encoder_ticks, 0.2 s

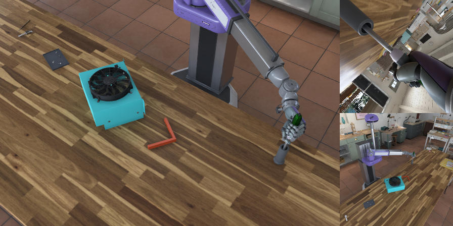R joints -63 81 268 -87 -30 -2, 593 750 220, 99 -9 -8, 7 98 -16, 0, tips 35 65 102, 18 32 75, 5 29 74, -8 26 69, -18 29 64. Torso joints 650. Base. Camera 1489 863 1344, -51 -37 -77, -59 81 0
1333,2968,268,1058,1704,2023,0,35,65,102,18,32,75,5,29,74,-8,26,69,-18,29,64,650,0,0,2048

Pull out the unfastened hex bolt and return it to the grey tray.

1333,2941,273,1020,1705,2072,0,34,67,101,19,32,73,5,29,73,-9,26,68,-15,29,59,650,0,0,2048
